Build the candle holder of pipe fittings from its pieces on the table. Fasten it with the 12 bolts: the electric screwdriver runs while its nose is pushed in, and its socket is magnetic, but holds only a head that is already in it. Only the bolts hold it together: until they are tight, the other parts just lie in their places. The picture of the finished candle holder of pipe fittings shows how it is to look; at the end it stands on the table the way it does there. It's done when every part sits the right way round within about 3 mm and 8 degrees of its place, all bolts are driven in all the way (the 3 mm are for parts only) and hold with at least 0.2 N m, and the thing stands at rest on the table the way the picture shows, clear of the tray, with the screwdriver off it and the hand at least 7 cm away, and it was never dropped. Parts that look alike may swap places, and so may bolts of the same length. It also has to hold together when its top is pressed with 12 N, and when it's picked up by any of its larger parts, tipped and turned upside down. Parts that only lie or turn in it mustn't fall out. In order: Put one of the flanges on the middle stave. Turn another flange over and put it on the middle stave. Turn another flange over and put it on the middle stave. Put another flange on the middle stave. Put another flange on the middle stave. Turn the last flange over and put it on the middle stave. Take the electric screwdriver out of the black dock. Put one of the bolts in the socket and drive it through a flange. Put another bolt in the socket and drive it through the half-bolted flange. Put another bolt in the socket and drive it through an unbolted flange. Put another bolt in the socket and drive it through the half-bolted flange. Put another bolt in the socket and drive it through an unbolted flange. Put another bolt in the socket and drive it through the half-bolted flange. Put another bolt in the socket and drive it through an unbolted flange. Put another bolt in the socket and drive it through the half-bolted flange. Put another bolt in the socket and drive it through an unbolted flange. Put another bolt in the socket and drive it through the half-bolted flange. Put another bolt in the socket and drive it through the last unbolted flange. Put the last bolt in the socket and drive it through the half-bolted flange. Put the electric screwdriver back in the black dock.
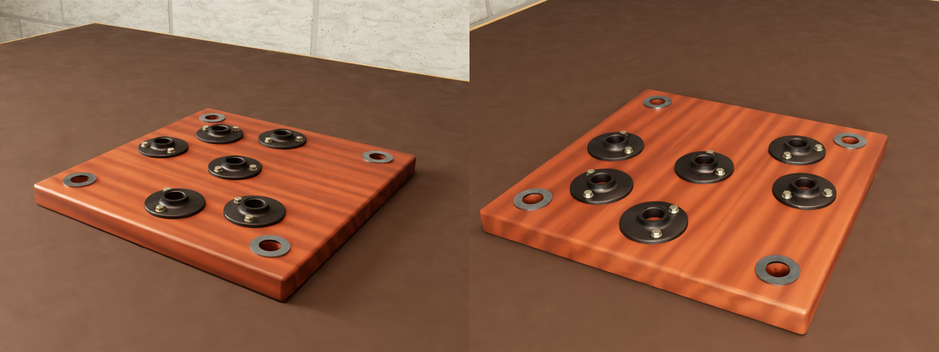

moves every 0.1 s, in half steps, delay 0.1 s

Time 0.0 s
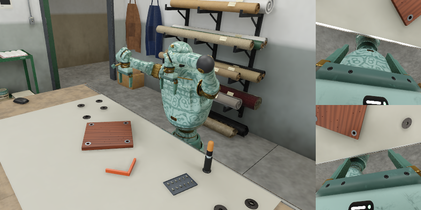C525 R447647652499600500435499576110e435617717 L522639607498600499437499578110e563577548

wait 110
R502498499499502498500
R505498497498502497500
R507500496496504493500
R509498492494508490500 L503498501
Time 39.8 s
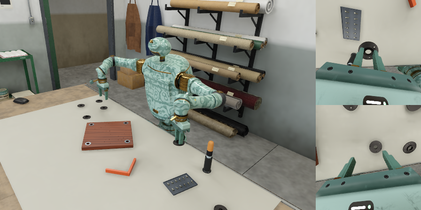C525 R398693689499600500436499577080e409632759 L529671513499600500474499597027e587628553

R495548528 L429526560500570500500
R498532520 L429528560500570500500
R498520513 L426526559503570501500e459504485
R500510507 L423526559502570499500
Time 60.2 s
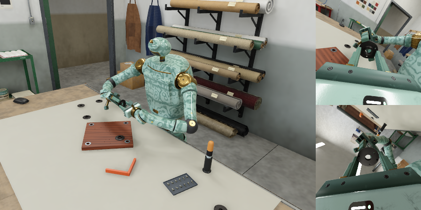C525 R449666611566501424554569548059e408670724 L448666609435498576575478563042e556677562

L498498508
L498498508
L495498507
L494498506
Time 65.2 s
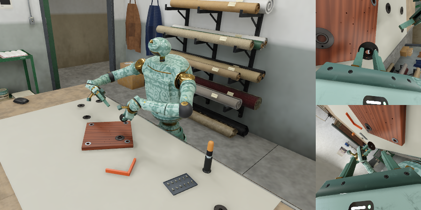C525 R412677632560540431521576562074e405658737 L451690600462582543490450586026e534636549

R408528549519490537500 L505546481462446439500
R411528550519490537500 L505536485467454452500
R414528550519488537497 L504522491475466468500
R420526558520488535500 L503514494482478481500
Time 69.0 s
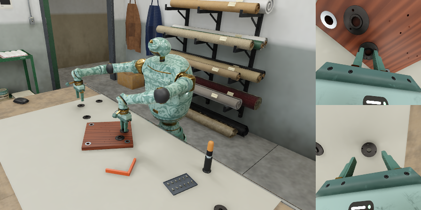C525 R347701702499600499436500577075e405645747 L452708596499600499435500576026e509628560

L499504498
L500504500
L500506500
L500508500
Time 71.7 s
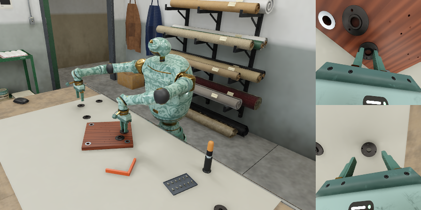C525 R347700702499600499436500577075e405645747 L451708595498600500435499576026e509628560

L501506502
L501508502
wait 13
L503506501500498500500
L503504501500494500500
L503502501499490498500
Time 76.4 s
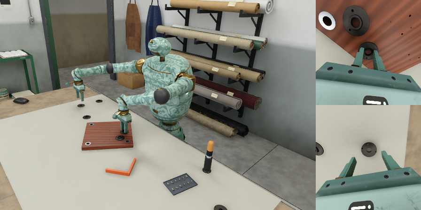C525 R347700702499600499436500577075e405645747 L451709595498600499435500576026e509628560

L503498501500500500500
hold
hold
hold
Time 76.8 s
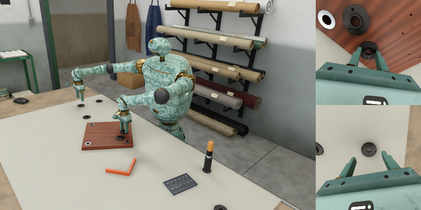C525 R347700702499600499436500577075e405645747 L452709595499600500435499576040e510629560

L500492500500500500506
L500478500
L501466502500500500509
L501460502
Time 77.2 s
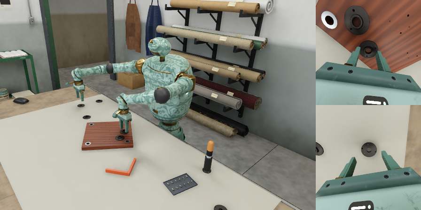C525 R347700702499600499436500577075e405645747 L452706595499600500435499576055e510627560

L500460500500500500504
L501470502
L501482502
hold
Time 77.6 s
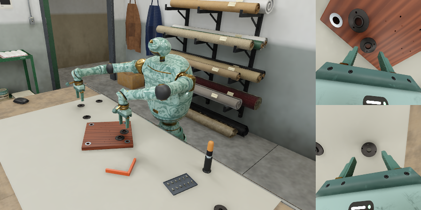C525 R347700702499600499436500577075e405645747 L452698596498600500435499576059e511622560

hold
hold
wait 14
R501506502
R501524502
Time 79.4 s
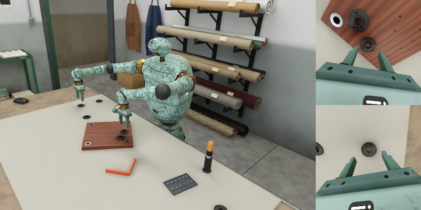C525 R347701702499600499436500577075e405645747 L452698596499600500435499576059e511622560

R499540503
R498548504
R498546504
R499536503501500502500
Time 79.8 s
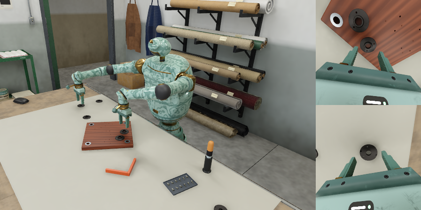C525 R347710703499600499436500577075e405649745 L452698596499600500435499576059e511622560

R501524502
R503516501
R502512499
R502508499
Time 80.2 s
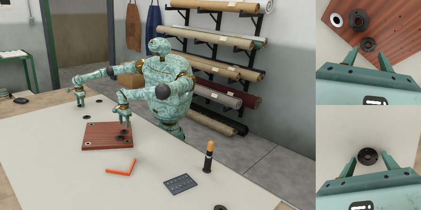C525 R347715703499600500436500577075e405650745 L452698596499600500435499576059e511622560

hold
R501500502
R501500502500500500460
R500498500500500500460
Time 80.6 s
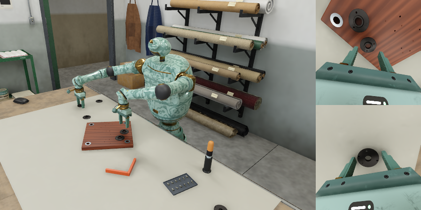C525 R347716703499600500436499577075e405651745 L452698596499600500435499576059e511622560

R500498500500500500460
R500498500500500500490
R503498501500500500490
R503498501500500500490
hold
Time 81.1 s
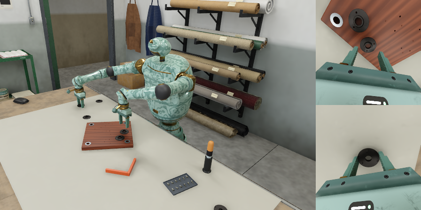C525 R347716703499600500436499577059e405651745 L452698596499600500435499576059e511622560

R500498500
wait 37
L503498501500500500503
R503486501 L502484503508496507500
R503464501 L503464505522488517491
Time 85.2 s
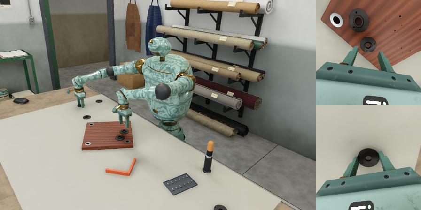C525 R347716703499600500436499577059e405651745 L452698596498600501435498576062e512621559

R509442495497498499500 L506440510540480530500
R516426484495498496500 L507414517559474542492
R533430469490496490500 L507396517571472547500
R557446451481492483500 L506386515579472544496
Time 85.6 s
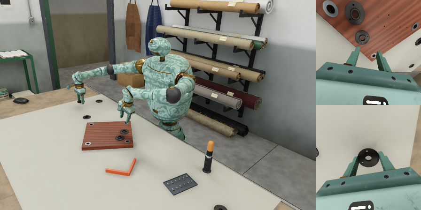C525 R349705701500600498436502577059e405647747 L452685598476593527429464561049e529624550

R570460438474490478500 L507382517584476541500
R575464431471488478500 L510380517585480539497
R578466427470488476500 L509392516577484534500
R577468425470490476500 L505414516566488526500
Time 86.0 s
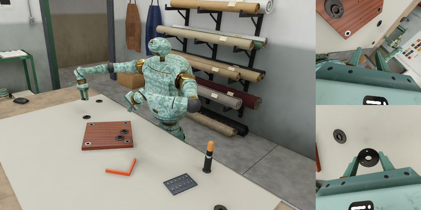C525 R363695688514597481432523569059e406644749 L454659602443551565441420511042e554635546

R574466429469490479500 L494446517548494518500e511566512
R572460433467490480500 L485478518527498510500
R570458434467490480500 L485496518515500505500e482540508
R571460431466490478500 L490498515
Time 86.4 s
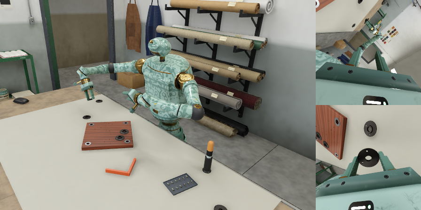C525 R381687670533585459433552554059e406646750 L453646606434517573453415477042e557649549

R574462429467490480500 L495500507
R579460429466492481500
R581460432466492481500
R577458434466492481500
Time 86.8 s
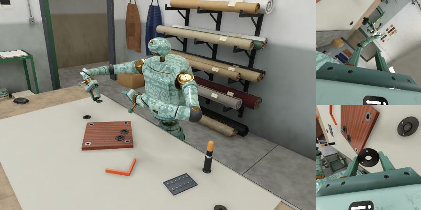C525 R398679655547567443439572534059e406650748 L452647607434515574454415476042e556650549

R574456436464494482500
R573456434464494482500e503528482
R571456435465496483500
R572458437465496483500
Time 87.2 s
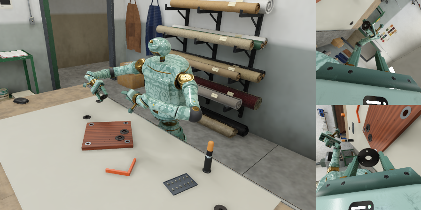C525 R414669640558544431449585511059e407656744 L452647607434515574454415476042e557650549

R572458437465496483500
R573456434465498483500
R575454433465500483500
R577454437463500484500
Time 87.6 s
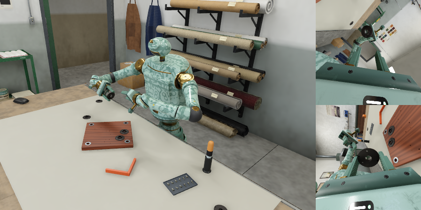C525 R430660625564518425459590487059e409668734 L451647607434515574453415476042e557650549

R571460443466500485500
R559466450471500487500
R544474460478502490500
R531484473484502493500
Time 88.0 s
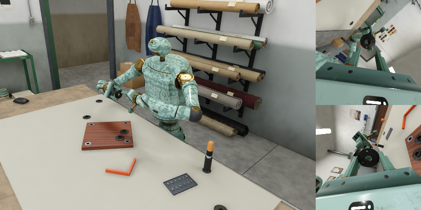C525 R444652613565494424468588466059e415679722 L452647607434515574453415476042e557650549

R519490484490500494500
R512492489494500497500
R508494493
hold
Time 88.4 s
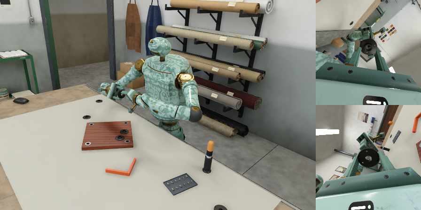C525 R448650609564486424471587460059e418682718 L452647607434515574453415476042e557650549

hold
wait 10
L499498503
L498498504501502502500
L499498505
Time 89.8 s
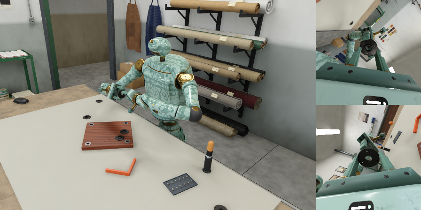C525 R448650609564486424471587460059e418682718 L451646607434515574454415476042e556650549

L497498506502502499500
L497498506502504499500
L495498507500504500500
L494500506
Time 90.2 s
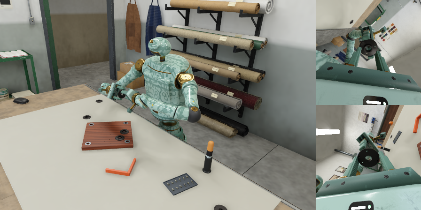C525 R448650609564486424471587460059e418682718 L451646608436514575453415476042e555651549

L496500505500502500500e489510502
L497500506
L495498507500502500500e490512503
L495496507
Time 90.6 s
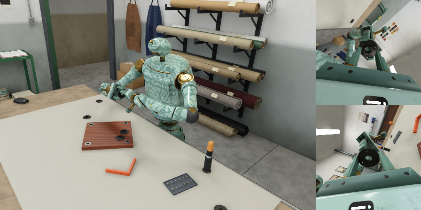C525 R448650609564486424471587460059e417682718 L449647609437514577453415477042e552653550

L494500506
L494500506
L495500507
L495500507
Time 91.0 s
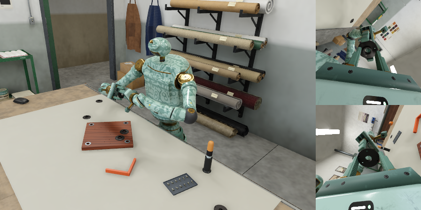C525 R448650609564486424471587460059e417682718 L448647611438514577452415477042e550653550

L495500507
L495500507
L496502509
R501498502 L501498502
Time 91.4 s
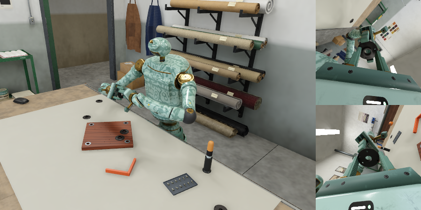C525 R448650609564486424471587460059e417682719 L447647612437514577453415477042e549653550

hold
R502498499 L502498499
hold
hold
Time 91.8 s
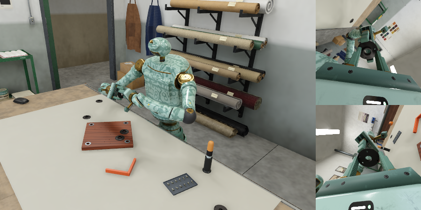C525 R448650609564486424471587460059e417682718 L447647612438514577452415477042e549653550

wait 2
L501500502500500500460
L503500501500500500460
L502500499500500500461
L500498500
hold
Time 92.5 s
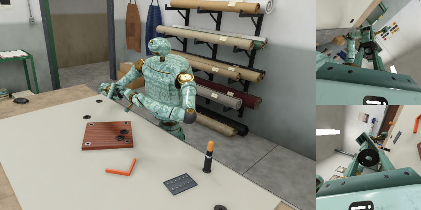C525 R448649609564486424471587460059e417682718 L447647612438514577452415477026e549653550

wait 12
R503500501500500500515
hold
hold
hold
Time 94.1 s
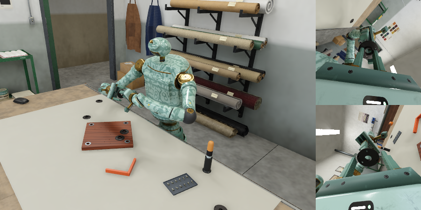C525 R448650609564486424471587460074e417682718 L447647612438514577452415477026e549653550

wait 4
R499500505 L505500497
R488504519 L512500484499500498500
R472510532504500502500 L513510474493500492500
R455522542513500506500 L496544472475500477500
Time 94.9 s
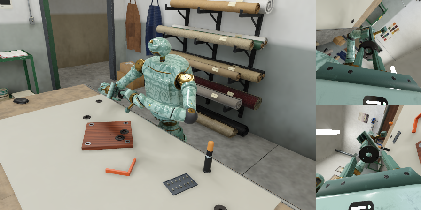C525 R445651613564487424471587461074e417682723 L449648608438517576450416479026e551652549

R440534544525500511500 L474576476462498462500
R431550540538498517500 L460590479452496454500
R428560535550500522500 L455594478449496451500
R425562539554504524500 L457596474446494451500
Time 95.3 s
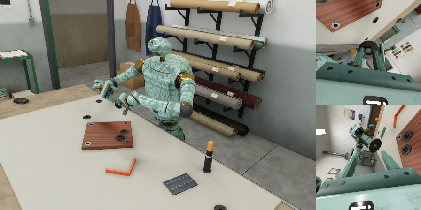C525 R430662622563516424460590485074e409669732 L441667603450559563425434503026e537640549

R425562541555504526500 L460596470446492451500
R421560544555506526500 L463590468445492453500
R417560541555510526504 L465584467446492455500
R420560542554510529500 L467576471448492458500
